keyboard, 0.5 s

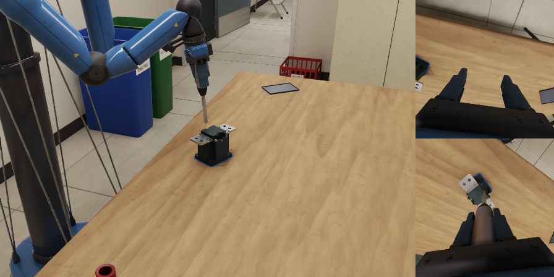R -25 471 1303, 15 99 4, -29 0 96, 35. L -28 565 1607, 25 96 -9, 35 -1 94, 68. Base. Camera 737, -1 46 89, 100 2 0

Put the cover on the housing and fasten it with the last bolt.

R> d10 f5 w4 k1 j3 x8
